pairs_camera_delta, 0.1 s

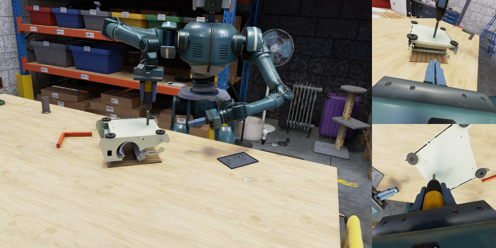R -151 -104 1232, -6 94 35, -100 -6 -1, 35. L 21 0 1297, -97 23 1, -8 -37 93, 2. Base. Camera 579, 6 -94 -35

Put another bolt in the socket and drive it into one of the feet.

R: position x=+0 y=+6 z=+2 rotation rx=+0.0 ry=+0.2 rz=-0.4 grip=-35 | L: position x=-26 y=-4 z=-2 rotation rx=-0.8 ry=-1.0 rz=+2.7 grip=-2 | base forward=+0 left=+0 turn_left=+0.0
